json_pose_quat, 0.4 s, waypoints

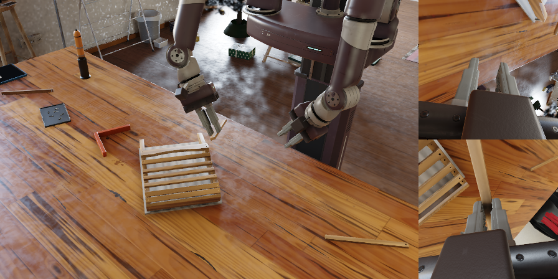R 494 -22 208, 0 56 -83, -58 67 46, 13. L 360 134 181, 0 -58 -82, -22 -80 56, 28. Base. Camera 1187 579 825, -61 -54 -58, -67 74 0
{"right": {"position": [0.494, -0.022, 0.208], "rotation": [0.088, -0.291, 0.911, 0.281], "gripper": 0.013}, "left": {"position": [0.360, 0.134, 0.181], "rotation": [0.300, 0.948, -0.104, 0.034], "gripper": 0.028}, "base": [0.000, 0.000, 0.000]}

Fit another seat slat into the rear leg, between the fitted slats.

{"right": {"position": [0.516, -0.016, 0.183], "rotation": [0.117, -0.545, 0.812, 0.174], "gripper": 0.000}, "left": {"position": [0.357, 0.226, 0.141], "rotation": [0.212, 0.954, -0.205, 0.044], "gripper": 0.032}}
